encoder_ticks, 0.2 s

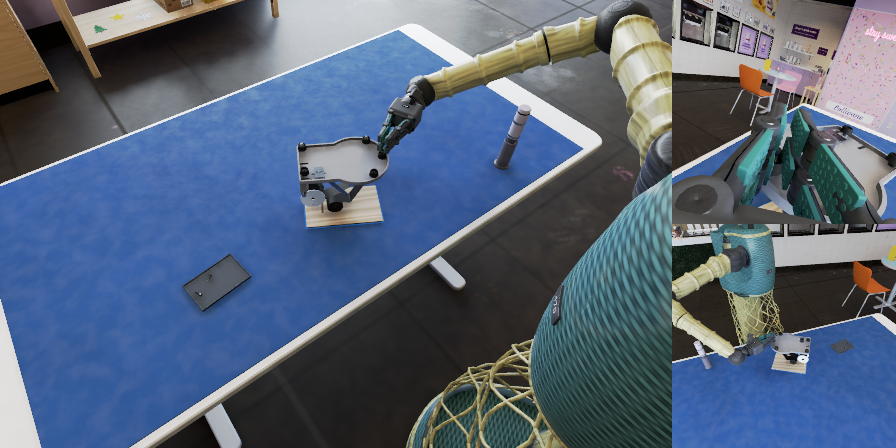R joints 76 83 75 98 4 -69 -119, 602 -421 234, 12 99 -3, 99 -12 -1, 8. Torso joints 715. Base. Camera 395 410 981, 23 -57 -79, -92 -38 0
2917,2996,2899,3164,2091,1265,691,8,715,0,0,2048

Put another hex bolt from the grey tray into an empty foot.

2916,2995,2897,3163,2092,1265,688,0,715,0,0,2048
